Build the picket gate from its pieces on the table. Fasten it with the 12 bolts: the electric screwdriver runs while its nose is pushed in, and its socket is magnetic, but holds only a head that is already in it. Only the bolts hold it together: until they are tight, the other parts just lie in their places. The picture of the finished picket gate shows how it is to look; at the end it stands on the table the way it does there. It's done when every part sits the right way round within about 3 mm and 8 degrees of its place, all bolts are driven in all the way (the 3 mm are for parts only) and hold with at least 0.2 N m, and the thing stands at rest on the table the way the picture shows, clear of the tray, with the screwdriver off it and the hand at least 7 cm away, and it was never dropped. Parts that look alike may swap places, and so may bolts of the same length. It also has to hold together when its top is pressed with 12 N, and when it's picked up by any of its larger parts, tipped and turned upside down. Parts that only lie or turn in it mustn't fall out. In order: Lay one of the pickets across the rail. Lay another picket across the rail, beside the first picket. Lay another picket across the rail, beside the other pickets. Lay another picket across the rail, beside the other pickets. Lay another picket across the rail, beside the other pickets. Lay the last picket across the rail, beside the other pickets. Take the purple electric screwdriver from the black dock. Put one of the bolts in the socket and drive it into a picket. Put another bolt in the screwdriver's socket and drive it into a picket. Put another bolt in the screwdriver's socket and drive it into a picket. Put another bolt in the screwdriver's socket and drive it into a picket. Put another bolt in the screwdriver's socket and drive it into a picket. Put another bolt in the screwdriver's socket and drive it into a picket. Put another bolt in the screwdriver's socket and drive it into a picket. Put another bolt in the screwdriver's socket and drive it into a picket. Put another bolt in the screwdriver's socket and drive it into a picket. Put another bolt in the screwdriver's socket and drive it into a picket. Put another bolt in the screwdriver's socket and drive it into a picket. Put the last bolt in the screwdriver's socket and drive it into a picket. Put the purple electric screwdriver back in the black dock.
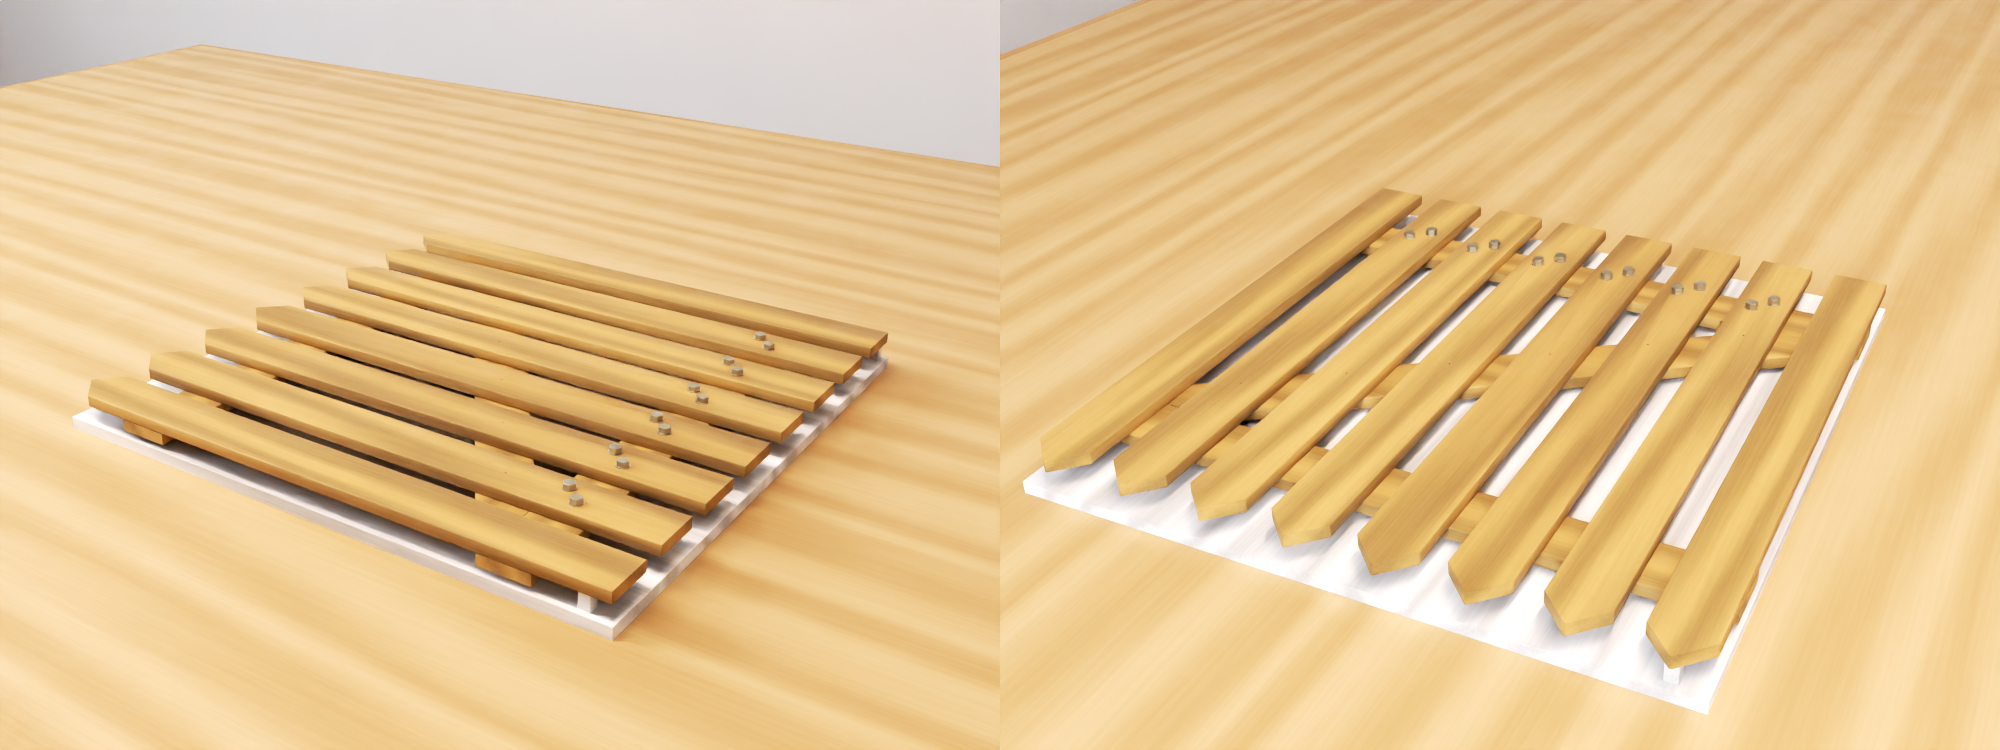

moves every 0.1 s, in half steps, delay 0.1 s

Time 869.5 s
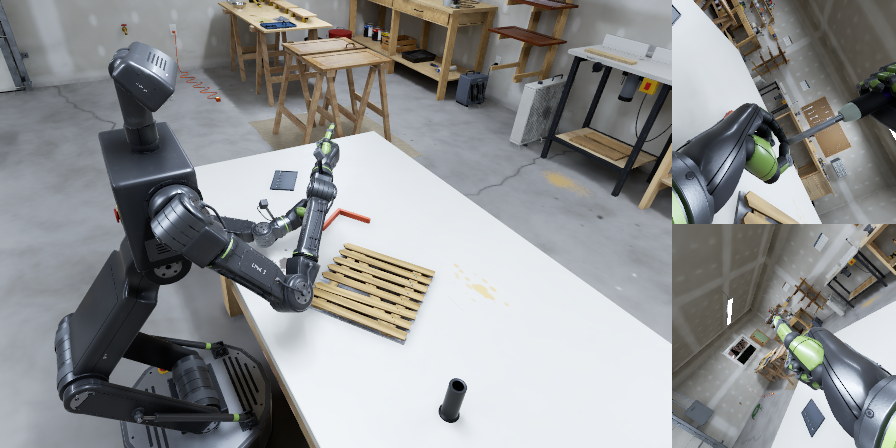C536 R489649560442490581581485556000t568593579i522537568m506532558r489529556l473537569e480696444 L501701548596475489489500401000t518461606i519447607m507456569r490459562l478460555e381715546

R498484499
R498482499
R498484499
hold
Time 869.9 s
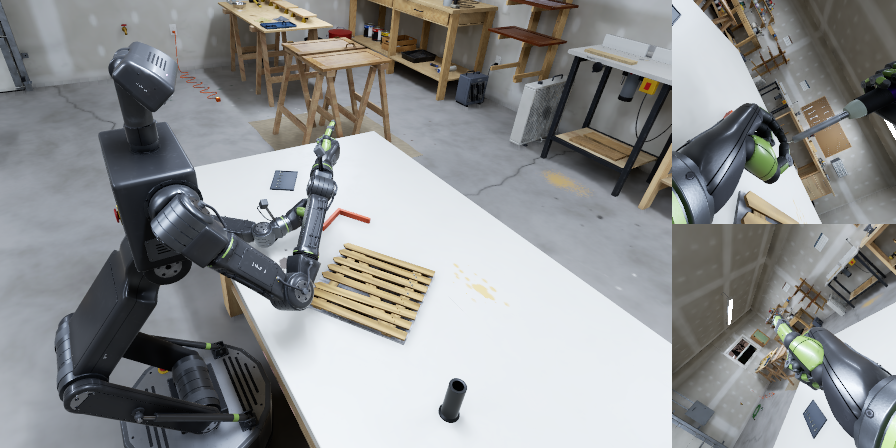C536 R489646560442489581581485556000t568593579i522537568m506532558r489529556l473537569e481696445 L501701548596475489489500401000t518460606i519448607m507456569r490459562l478460555e381715546

hold
hold
Li500501500
hold
hold
Lt500499499
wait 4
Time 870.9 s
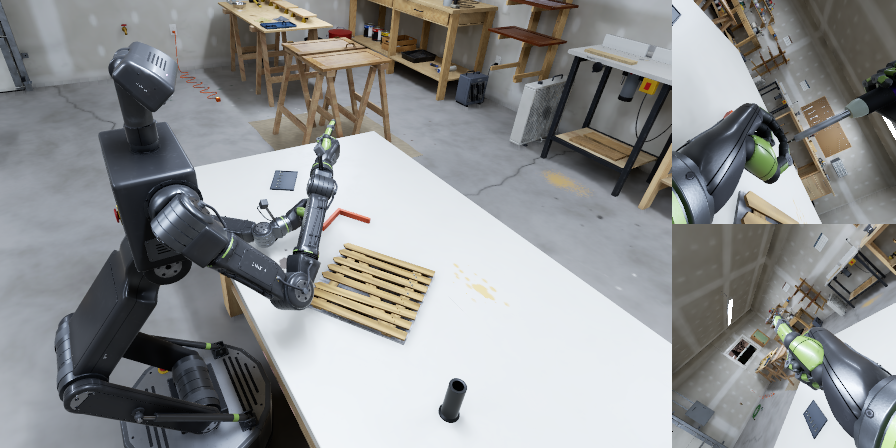C536 R489646560442489581581485556000t568593579i522537568m506532558r489529556l473537569e481696445 L501701548596475489489500401000t518460606i519448608m507456569r490459562l478460555e381715546

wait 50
Lt500499500
R497490497 Lt500501500i500500499m500500501l500501501
R499484494 Li500497500m500500502r500500502l500500502
R509484486500502497500 L495498503502502501500t500506501i499492500m499499503l500500502
R522492477500504497500 L488496508505504504500t500506501i499492501m499500502r500500502l500500502
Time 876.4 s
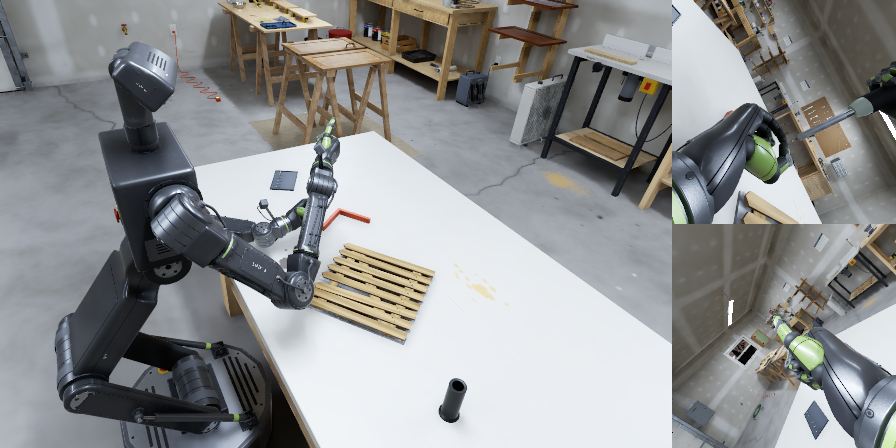C536 R490644559443489581582485556000t568593579i522537568m506532558r489529556l473537569e481695445 L501701548596476488488501401000t518462606i519445607m506456571r490459563l478460557e380715546

R534502465500506500500 L478490521510508510500m500500502r500501503l501501503
R543514457500508500500e512494450 L465486533514512517500m500500502
R546522453500508500500 L457482543520516519500m500500502
R546522453498508499500 L454482547522520521500e440462593
